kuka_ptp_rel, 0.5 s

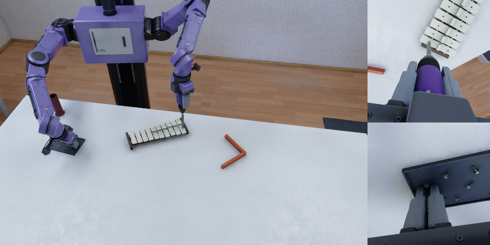R joints 93 13 64 42 91 109 9, 598 -141 19, -32 12 -94, -35 -94 0, 8. L joints 151 38 19 91 -18 -87 -14, 527 345 196, 0 0 -100, -82 -58 0, 37. Torso joints 630. Base. Camera 1466 341 1040, -70 1 -72, 2 100 -1

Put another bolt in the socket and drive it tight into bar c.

R: PTP_REL {A1 -0.03, A2 -0.09, A3 0.02, A4 -0.16, A5 0.00, A6 -0.01, A7 0.07}
R: GRIP(0.0)
L: PTP_REL {A1 -0.61, A2 -0.25, A3 0.40, A4 -0.55, A5 0.34, A6 0.35, A7 -0.24}
L: GRIP(33.0)
